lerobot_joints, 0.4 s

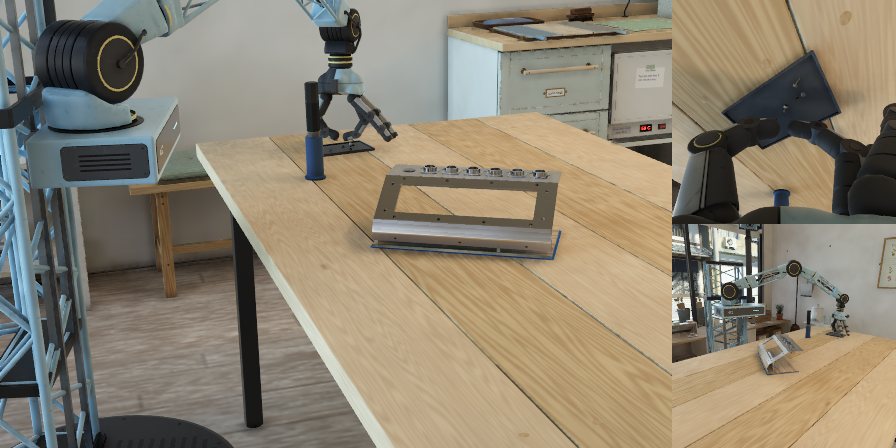R joints -54 64 10 60 -11 62 82, 508 722 29, -3 -9 -100, 96 -29 0, 9, tips 0 -17 158, 30 125 157, 0 15 160, -30 124 157. Torso joints 465. Camera 409 -1680 579, 3 95 -31, 100 -4 -3
{"j1.pos": -54.1, "j2.pos": 64.3, "j3.pos": 9.6, "j4.pos": 59.7, "j5.pos": -11.3, "j6.pos": 61.9, "j7.pos": 81.7, "grip.pos": 6, "thumb_x.pos": 0.0, "thumb_y.pos": -17.2, "thumb_z.pos": 157.6, "index_x.pos": 30.3, "index_y.pos": 124.5, "index_z.pos": 156.7, "middle_x.pos": 0.0, "middle_y.pos": 14.6, "middle_z.pos": 160.4, "ring_x.pos": -30.3, "ring_y.pos": 124.5, "ring_z.pos": 156.7, "t1.pos": 464.6}

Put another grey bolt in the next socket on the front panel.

{"j1.pos": -55.6, "j2.pos": 67.8, "j3.pos": 7.2, "j4.pos": 52.6, "j5.pos": -8.4, "j6.pos": 66.9, "j7.pos": 91.9, "grip.pos": 6, "thumb_x.pos": 0.0, "thumb_y.pos": -17.3, "thumb_z.pos": 158.4, "index_x.pos": 30.3, "index_y.pos": 124.5, "index_z.pos": 157.2, "middle_x.pos": 0.0, "middle_y.pos": 14.8, "middle_z.pos": 160.3, "ring_x.pos": -30.3, "ring_y.pos": 125.2, "ring_z.pos": 156.4, "t1.pos": 464.6}
